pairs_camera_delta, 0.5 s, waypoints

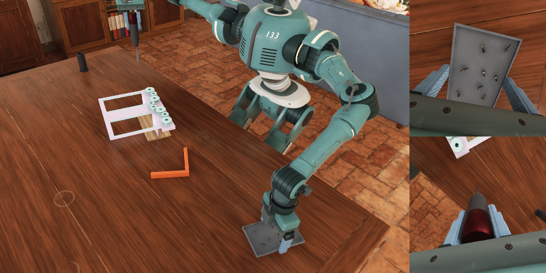R -308 -478 1321, -2 77 64, -98 11 -16, 38. L 193 268 856, -3 77 64, 31 61 -72, 96. Base. Camera 1554, 2 -77 -64

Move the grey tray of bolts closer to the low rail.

R: position x=+0 y=-2 z=+0 rotation rx=-0.1 ry=+0.1 rz=+0.0 grip=-10 | L: position x=+0 y=-4 z=-2 rotation rx=-0.1 ry=-0.1 rz=+0.1 grip=-6 | base forward=+0 left=-75 turn_left=+0.0
